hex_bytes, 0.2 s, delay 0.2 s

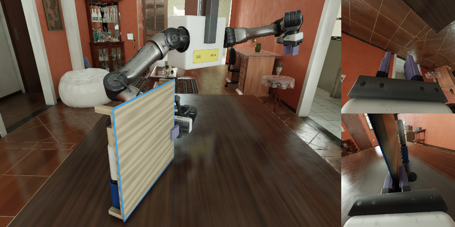R 0 347 643, -41 -1 -91, -91 1 41, 10. L 659 128 1173, 24 97 9, -36 0 93, 34. Base. Camera 466, 0 39 92, 100 -1 0

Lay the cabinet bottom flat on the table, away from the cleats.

80980B7C5800800800FFF800800800800800800A38800800800
